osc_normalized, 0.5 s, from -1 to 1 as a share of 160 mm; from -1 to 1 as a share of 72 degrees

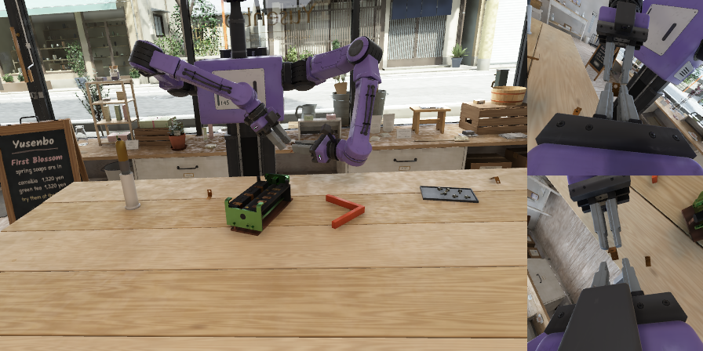R 331 168 138, 0 61 -79, 79 -49 -37, 26. L 355 214 130, -53 -85 -5, -81 48 34, 14. Base. Camera 1550 196 475, -93 -8 -35, -6 100 -6

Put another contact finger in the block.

[0.000, 0.000, 0.000, 0.000, 0.000, 0.000, 0.44, 0.367, 0.419, 0.171, -0.003, -0.441, -0.106, 0.76, 0.000, 0.000, 0.000]
